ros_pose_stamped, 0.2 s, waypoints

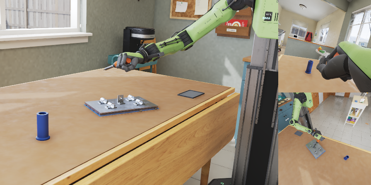R 571 -465 190, 68 9 -73, 69 -42 59, 0, tips 35 65 102, 20 39 66, 6 38 66, -10 35 60. Base. Camera 1672 338 466, -81 -53 -25, -56 83 5
pose: {position: {x: 0.5705, y: -0.4651, z: 0.1895}, orientation: {x: 0.775, y: 0.515, z: 0.330, w: 0.160}}
gripper: {position: 0.0000}
thumb: {thumb_x: 0.0348, thumb_y: 0.0649, thumb_z: 0.1019}
index: {index_x: 0.0203, index_y: 0.0393, index_z: 0.0659}
middle: {middle_x: 0.0057, middle_y: 0.0381, middle_z: 0.0657}
ring: {ring_x: -0.0096, ring_y: 0.0352, ring_z: 0.0602}
base: {forward: 0.0000, left: 0.0000, turn_left: 0.000}

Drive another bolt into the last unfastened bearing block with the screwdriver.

pose: {position: {x: 0.5643, y: -0.4695, z: 0.1894}, orientation: {x: 0.762, y: 0.505, z: 0.389, w: 0.117}}
thumb: {thumb_x: 0.0340, thumb_y: 0.0651, thumb_z: 0.1021}
index: {index_x: 0.0213, index_y: 0.0463, index_z: 0.0570}
middle: {middle_x: 0.0048, middle_y: 0.0474, middle_z: 0.0595}
ring: {ring_x: -0.0102, ring_y: 0.0429, ring_z: 0.0540}
base: {forward: -0.0001, left: 0.0000, turn_left: 0.000}
